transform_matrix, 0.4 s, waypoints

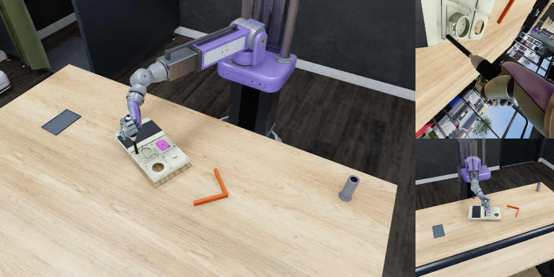R 841 -135 189, 89 -34 -30, 23 91 -34, 0, tips 36 65 101, 19 32 74, 5 29 74, -8 26 70, -18 29 65. Base. Camera 1409 559 1021, -61 -35 -71, -50 87 1
matrix: -0.387 0.234 0.892 0.841 -0.232 0.912 -0.339 -0.135 -0.893 -0.338 -0.298 0.189; gripper: 0.000; thumb: 0.036 0.065 0.101; index: 0.019 0.032 0.074; middle: 0.005 0.029 0.074; ring: -0.008 0.026 0.070; little: -0.018 0.029 0.065
base: 0.000 0.000 0.000

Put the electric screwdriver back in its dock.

matrix: -0.377 0.239 0.895 0.841 -0.240 0.908 -0.343 -0.135 -0.895 -0.344 -0.285 0.191; thumb: 0.034 0.068 0.099; index: 0.019 0.031 0.056; ring: -0.008 0.026 0.068; little: -0.015 0.030 0.062
